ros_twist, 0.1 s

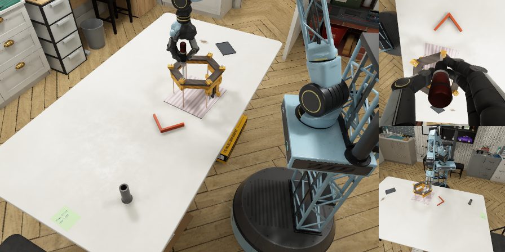R 647 -258 347, 1 1 -100, 96 -28 0, 17, tips 0 -24 175, 30 10 176, 0 16 177, -30 95 176. Base. Camera 464 934 1154, 9 -67 -73, -99 -13 0

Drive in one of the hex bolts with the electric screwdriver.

twist: {linear: {x: 0.002, y: -0.001, z: -0.008}, angular: {x: 0.00, y: 0.00, z: 0.00}}
gripper: {position: 0.002}
thumb: {thumb_x: 0.000, thumb_y: 0.000, thumb_z: 0.000}
index: {index_x: 0.000, index_y: 0.000, index_z: 0.000}
middle: {middle_x: 0.000, middle_y: 0.000, middle_z: 0.000}
ring: {ring_x: 0.000, ring_y: 0.000, ring_z: 0.000}
cmd_vel: {linear: {x: 0.000, y: 0.000}, angular: {z: 0.00}}
